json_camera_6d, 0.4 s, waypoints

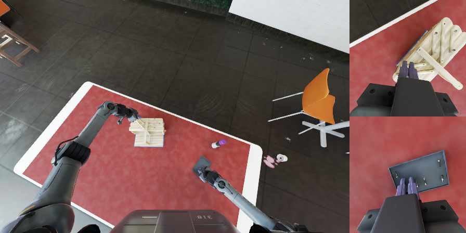R 208 435 932, -15 21 97, 71 -66 26, 10. L -285 6 925, 27 20 94, 50 81 -31, 6. Base. Head 0 69. Camera 1050, 0 -36 -93
{"right": {"position": [0.208, 0.435, 0.932], "rotation": [-0.686, -0.726, 0.048, 0.711, -0.655, 0.256], "gripper": 0.010}, "left": {"position": [-0.285, 0.006, 0.925], "rotation": [0.823, -0.555, -0.120, 0.500, 0.808, -0.311], "gripper": 0.006}, "base": [0.000, 0.000, 0.000], "head": [-0.001, 1.200]}

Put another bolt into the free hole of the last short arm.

{"right": {"position": [0.208, 0.435, 0.932], "rotation": [-0.686, -0.726, 0.048, 0.711, -0.655, 0.256], "gripper": 0.010}, "left": {"position": [-0.285, 0.008, 0.930], "rotation": [0.823, -0.555, -0.120, 0.500, 0.808, -0.312], "gripper": 0.000}, "base": [0.000, 0.000, 0.000], "head": [0.001, 1.199]}
